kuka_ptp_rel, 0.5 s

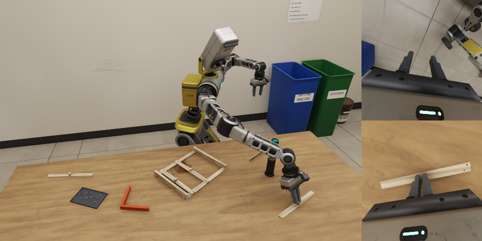R joints 87 60 -108 54 -96 53 39, 550 -587 22, 32 -28 -91, -63 -77 1, 7. L joints 88 80 -83 125 -87 94 -11, 337 324 119, 0 0 -100, -83 -57 0, 43. Torso joints 312. Base. Camera 312 -1524 931, -26 83 -50, 96 28 -4

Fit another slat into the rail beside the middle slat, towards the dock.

R: PTP_REL {A1 3.01, A2 1.34, A3 0.46, A4 2.13, A5 -1.09, A6 3.09, A7 0.13}
R: GRIP(0.0)
L: PTP_REL {A1 0.04, A2 1.15, A3 0.22, A4 0.67, A5 0.23, A6 0.12, A7 -0.46}
